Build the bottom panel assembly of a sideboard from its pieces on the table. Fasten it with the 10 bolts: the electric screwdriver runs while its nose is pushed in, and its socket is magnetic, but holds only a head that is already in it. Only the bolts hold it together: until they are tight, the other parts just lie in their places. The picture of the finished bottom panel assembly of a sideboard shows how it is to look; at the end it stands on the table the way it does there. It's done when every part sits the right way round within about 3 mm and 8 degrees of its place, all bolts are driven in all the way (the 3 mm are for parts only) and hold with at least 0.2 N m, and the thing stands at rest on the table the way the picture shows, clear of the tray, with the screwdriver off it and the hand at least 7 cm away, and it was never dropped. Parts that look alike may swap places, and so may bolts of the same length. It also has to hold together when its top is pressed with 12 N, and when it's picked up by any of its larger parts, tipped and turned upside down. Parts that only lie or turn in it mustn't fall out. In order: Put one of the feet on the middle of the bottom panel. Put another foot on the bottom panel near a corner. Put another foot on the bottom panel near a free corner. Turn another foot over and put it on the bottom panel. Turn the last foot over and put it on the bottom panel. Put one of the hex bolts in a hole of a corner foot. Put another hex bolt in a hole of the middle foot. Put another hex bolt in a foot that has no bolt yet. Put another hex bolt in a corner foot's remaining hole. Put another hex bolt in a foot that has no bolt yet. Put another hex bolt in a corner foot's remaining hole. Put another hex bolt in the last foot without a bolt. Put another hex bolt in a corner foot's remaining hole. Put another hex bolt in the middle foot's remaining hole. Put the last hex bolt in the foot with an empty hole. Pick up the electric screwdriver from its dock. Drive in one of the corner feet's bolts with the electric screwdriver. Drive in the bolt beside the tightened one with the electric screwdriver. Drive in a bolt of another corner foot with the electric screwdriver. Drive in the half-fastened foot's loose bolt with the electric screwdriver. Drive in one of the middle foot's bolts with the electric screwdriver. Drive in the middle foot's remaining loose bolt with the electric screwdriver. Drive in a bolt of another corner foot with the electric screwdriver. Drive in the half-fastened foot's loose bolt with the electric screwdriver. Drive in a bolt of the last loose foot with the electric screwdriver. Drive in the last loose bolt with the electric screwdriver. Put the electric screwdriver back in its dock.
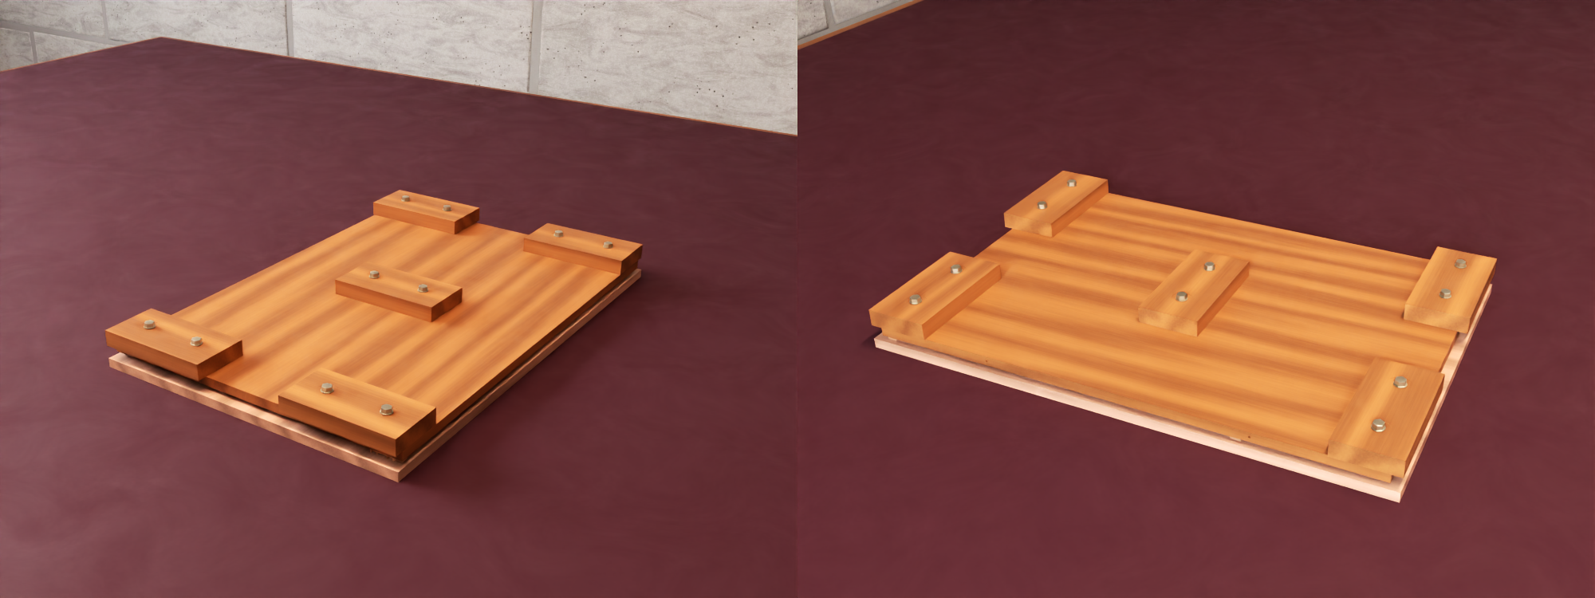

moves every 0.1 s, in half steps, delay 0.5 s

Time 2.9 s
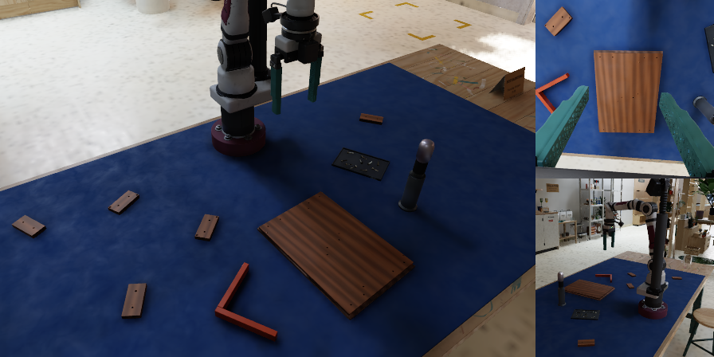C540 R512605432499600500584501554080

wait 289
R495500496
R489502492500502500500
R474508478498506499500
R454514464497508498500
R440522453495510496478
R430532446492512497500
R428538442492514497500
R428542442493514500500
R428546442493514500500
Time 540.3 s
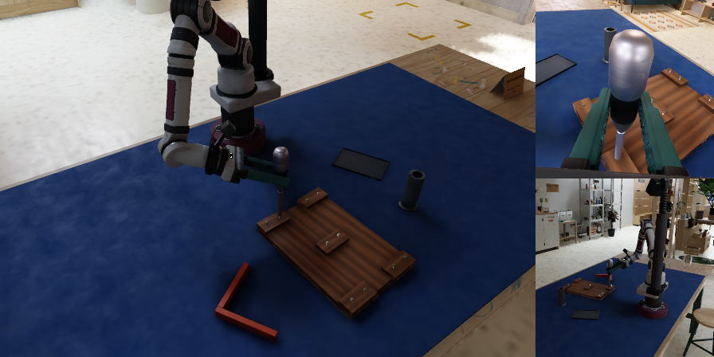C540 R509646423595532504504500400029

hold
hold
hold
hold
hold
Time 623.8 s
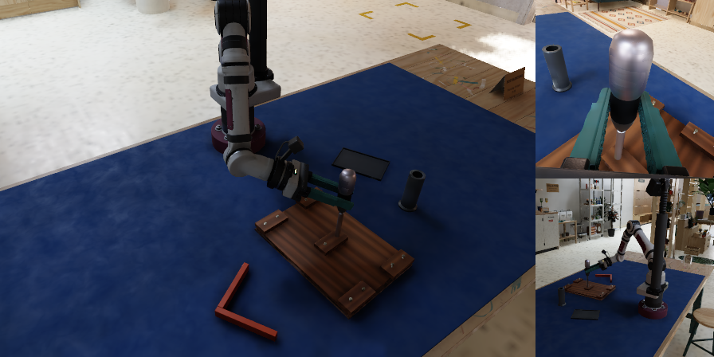C540 R543648406594533486485503401029

hold
hold
hold
hold
hold
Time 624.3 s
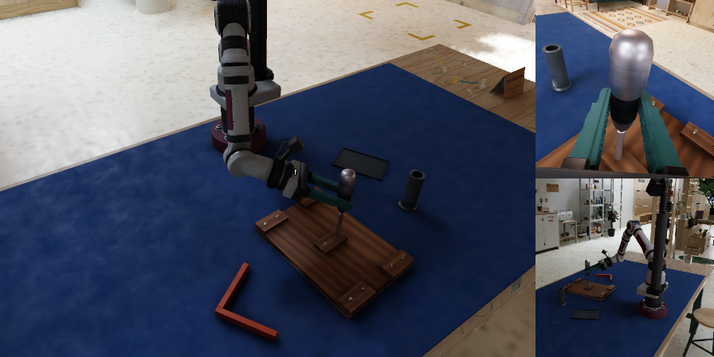C540 R543648406594532486485502401029

hold
hold
hold
hold
hold
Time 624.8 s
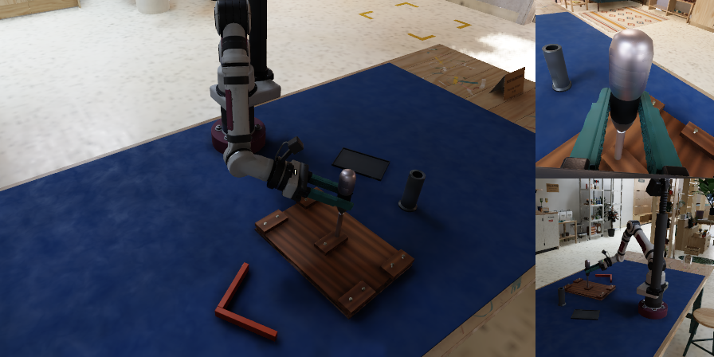C540 R543648406594532486485502401029

hold
hold
R500504497503500502500
R499502492507500500500
R496500482516500499500
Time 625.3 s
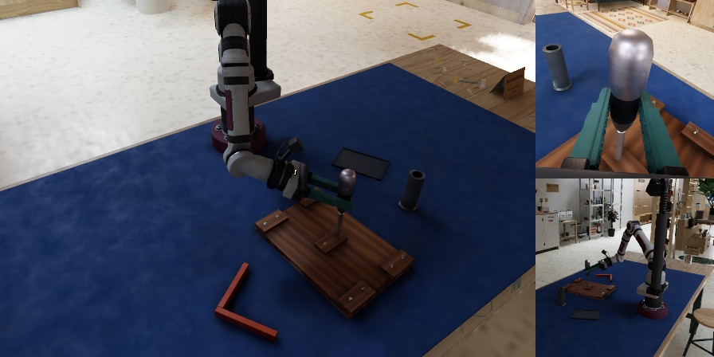C540 R543649406594532486485502401029

R495500474524500498500
R495502466530500497500
R493506462532502496500
R493508462534504495500
R494508464531504495500
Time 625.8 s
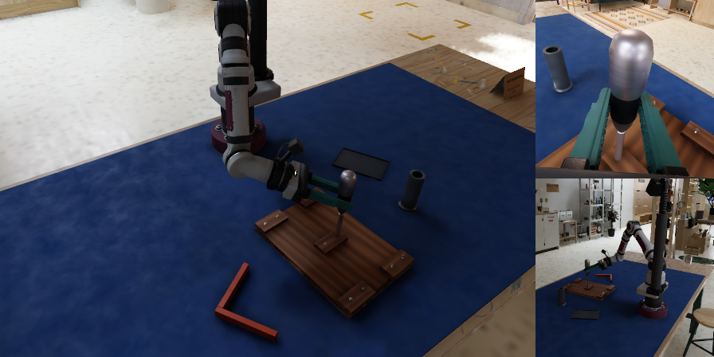C540 R543648405594532488485506401029

R495502469525502496500
R497492478517502497500
R496476492506502499500
R496464502494502501500
R492458511482500501500
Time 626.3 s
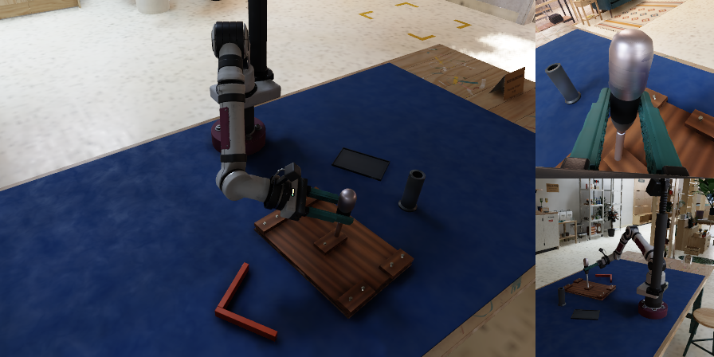C540 R541649396595531499487535407029

R490460517472500504500
R487466521466500505500
R485474521466500505500
R485488521466498505500
R486500519466498505500
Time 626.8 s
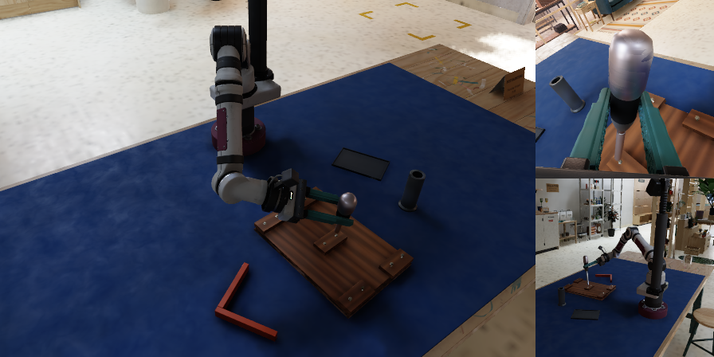C540 R540645393595531499486542410029

R490508517472498504500
R493510512483500503500
R496506505492500501500
R499502502
hold
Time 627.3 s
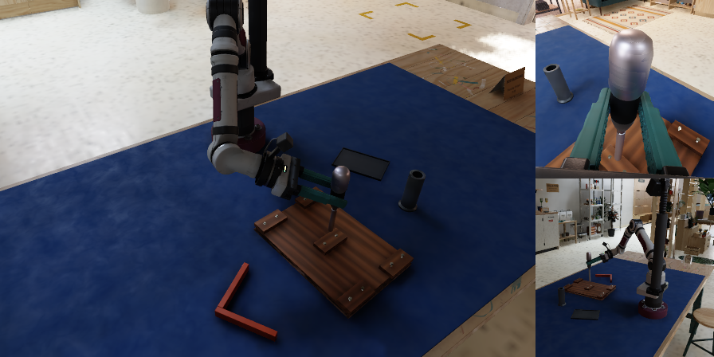C540 R537638398594533490484516403029

hold
hold
hold
hold
hold
hold
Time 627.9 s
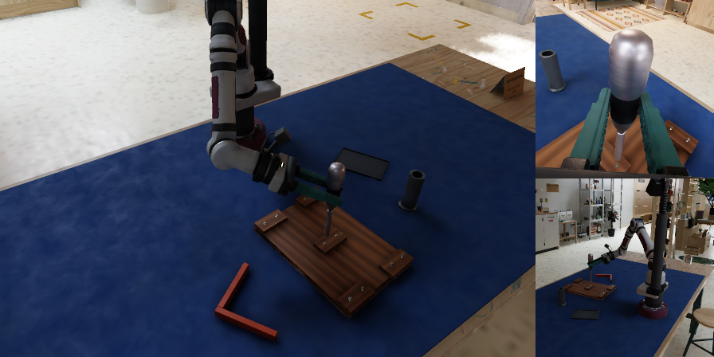C540 R535640400593533485484501401029

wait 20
R500504500
R499514502
R499524502
R497530500
R497526500498500499500
R499516502
R499508502
hold
R500502500
R500504500
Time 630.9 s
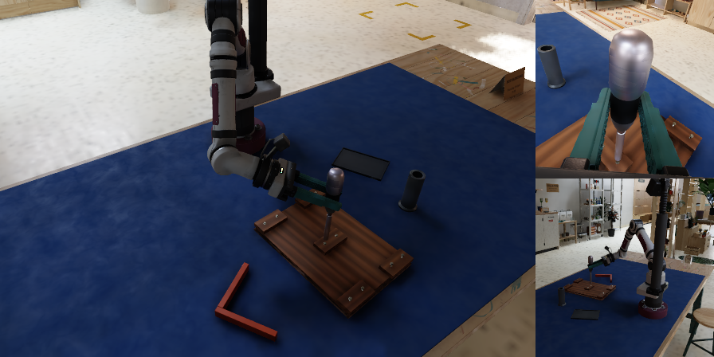C540 R535644400593533486484501401029

R500504500
R500504500
R500504500
hold
R500506500
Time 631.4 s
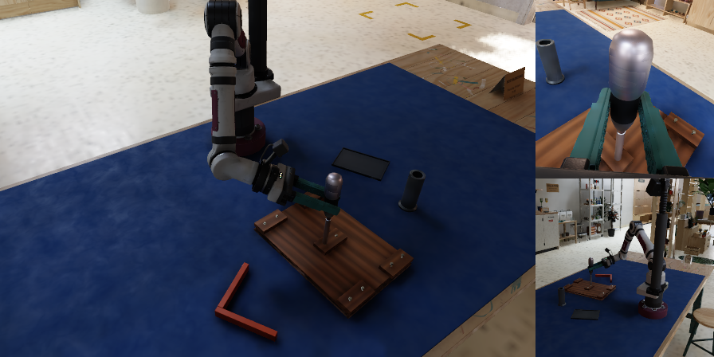C540 R535647401593533485484501401029

R500508500
hold
hold
hold
hold
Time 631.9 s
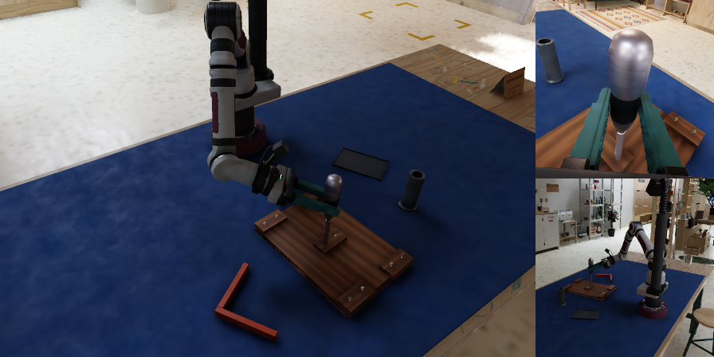C540 R535648400593533485484501401029

hold
hold
hold
hold
hold
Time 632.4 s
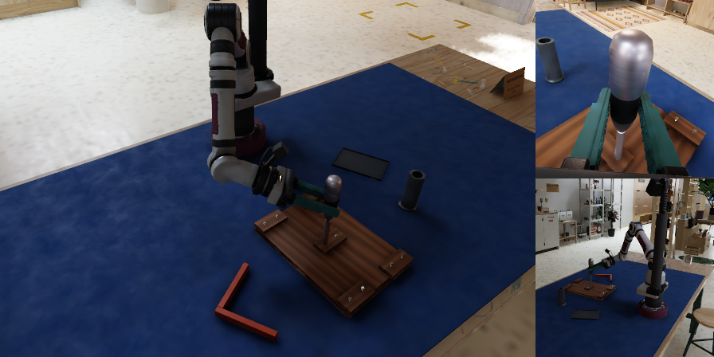C540 R535648400593532485484501401029

hold
hold
hold
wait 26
R499502494504500501500
R498500486513500499500
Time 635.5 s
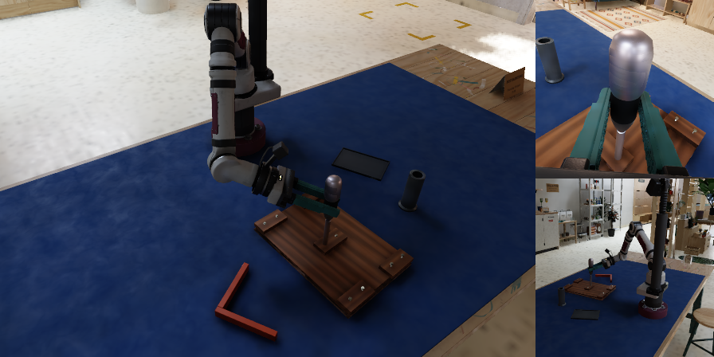C540 R535648400593532485484501401029

R495500476522500497500
R495500469530500497500
R494504464534502495500
R494506461534502495500
R494508461532502494500
R495504466529504494500
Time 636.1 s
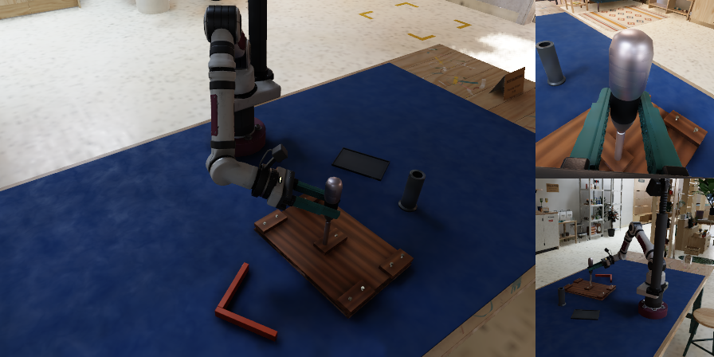C540 R535648398594533488485507401029

R498492476518504496500
R500482483507504498500
R509472482497504500500
R519464477487508501500
R533462465476512505500
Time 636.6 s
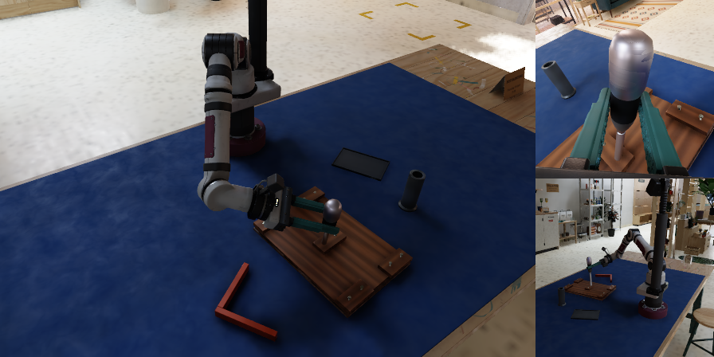C540 R533650390595531500487538408029

R542468456471514506500
R546474454468516506500
R546480454467518508500
R544486453468518509500
R539492457471514509500
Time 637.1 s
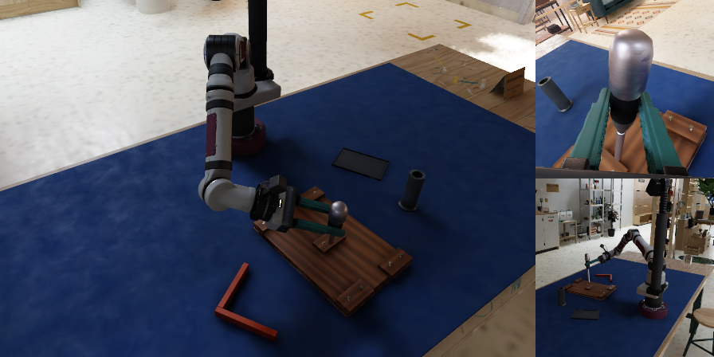C540 R536643384595530494483538409029

R527496470478510506500
R516500482486508505500
hold
R502500497
hold
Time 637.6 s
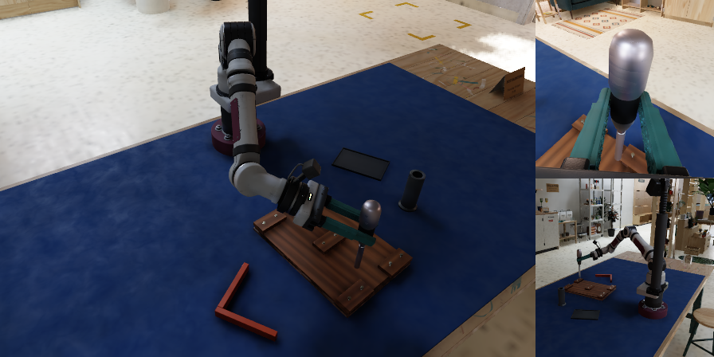C540 R547638372591533473469510406029

R500500500
hold
hold
hold
hold
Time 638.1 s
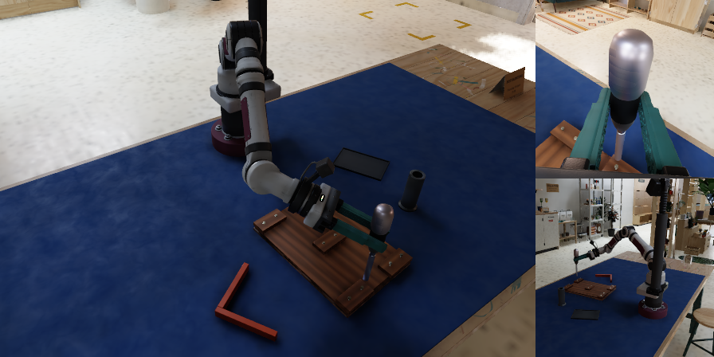C540 R551638368588533467464501407029

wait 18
R500506500
R499518502
R499526502
R497530500
R497526500
R497516500
R499506502
R500504500
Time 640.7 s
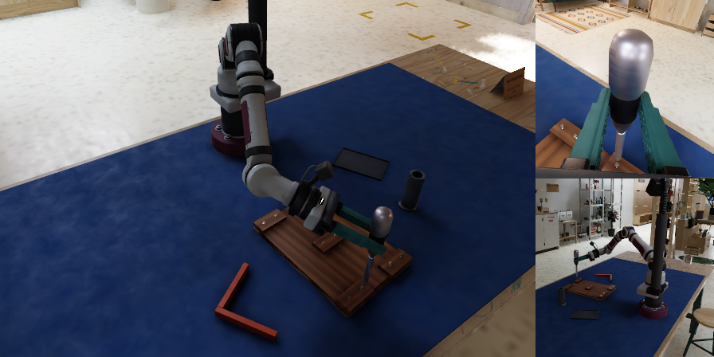C540 R551641369588533467464502407029

R500506500
R500508500
R500510500
R500512500
R500512500
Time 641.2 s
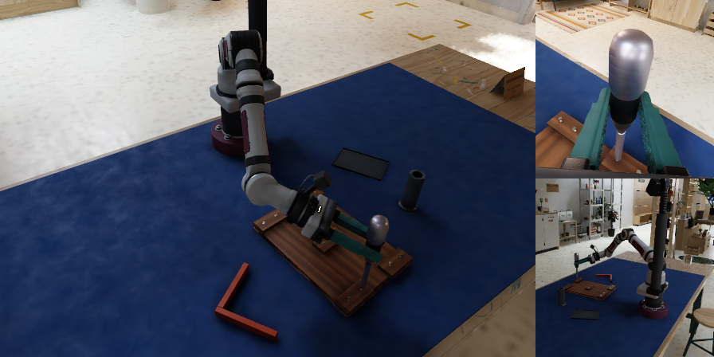C540 R550645369588533467464501407029

hold
hold
hold
hold
hold
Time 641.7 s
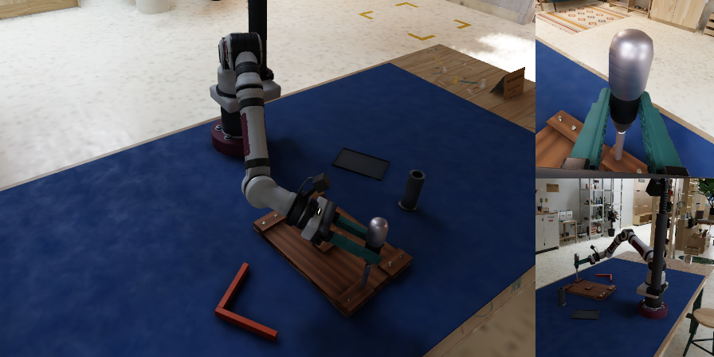C540 R550647369589532467464502407029

hold
R502506501
hold
hold
R500508500
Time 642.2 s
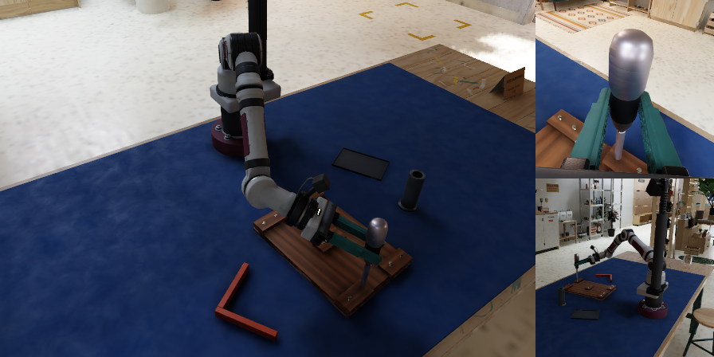C540 R550647369589533467464502407029

hold
hold
hold
hold
hold
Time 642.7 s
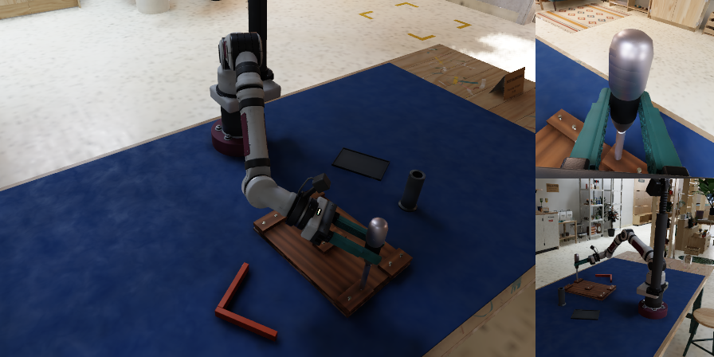C540 R550647369588533467464502407029

hold
hold
R502508501
hold
hold
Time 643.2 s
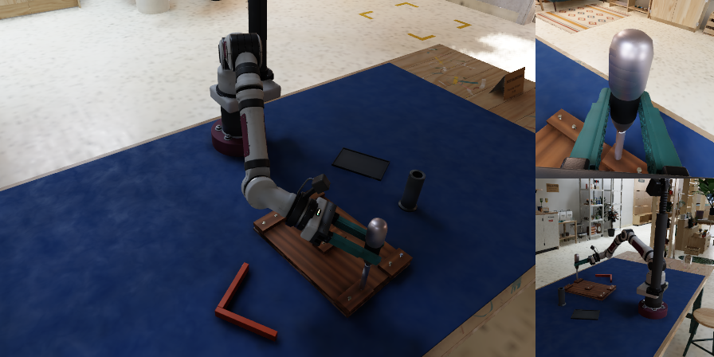C540 R550647369589532467464502407029

hold
hold
hold
hold
hold
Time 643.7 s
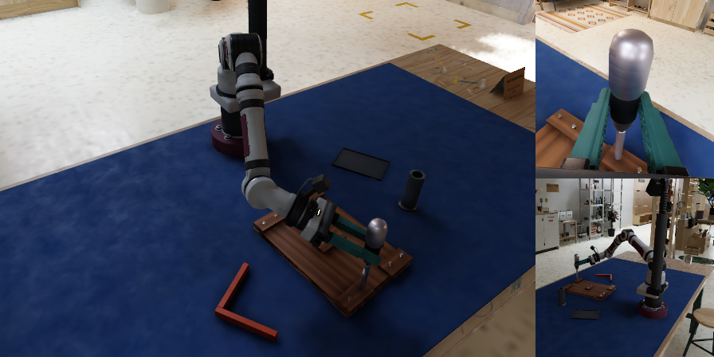C540 R550647369589533467464502407029

hold
hold
R500508500
hold
hold
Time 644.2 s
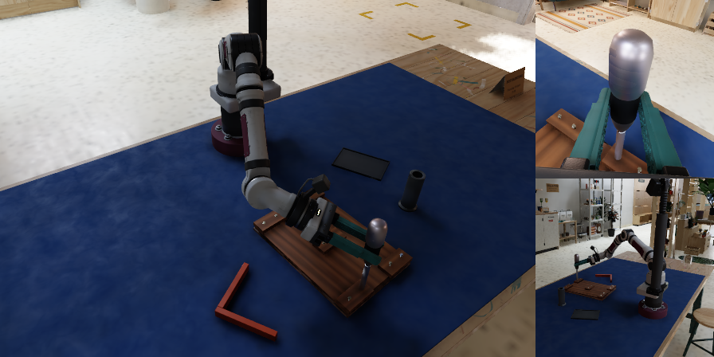C540 R550647369589533467464502407029

hold
hold
hold
hold
R500508500
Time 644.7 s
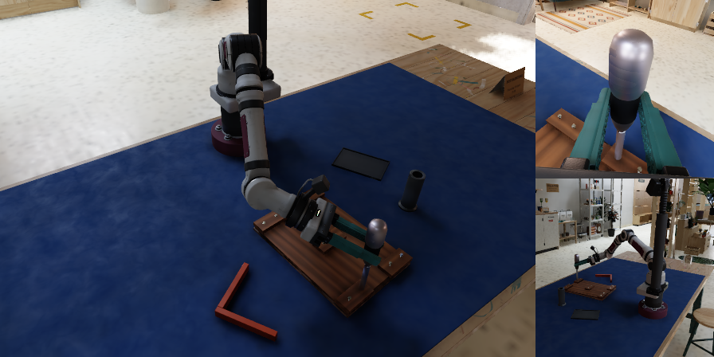C540 R550648369589532467464502407029

hold
hold
hold
hold
hold
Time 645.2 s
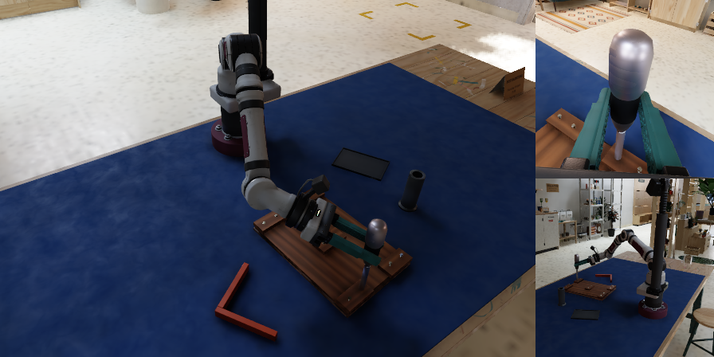C540 R550648369589532467464502407029

R502508501
hold
hold
hold
hold
